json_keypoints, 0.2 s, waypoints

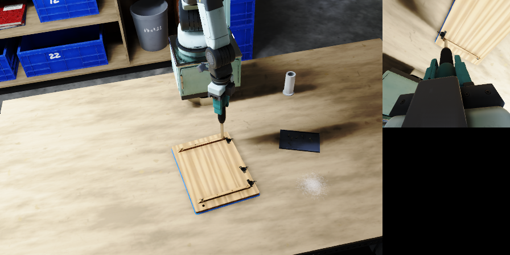R 309 -5 184, 0 1 -100, 72 -69 -1, 36. Camera 1352 -247 1173, -70 9 -71, 18 98 -6
{"arm": {"points": [309.5, -6.2, 304.3, 289.0, 13.8, 184.5, 329.3, -24.6, 184.1]}}

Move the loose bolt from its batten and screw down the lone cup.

{"arm": {"points": [310.2, -6.3, 306.2, 301.4, -1.0, 186.2, 318.9, -10.6, 186.2]}}
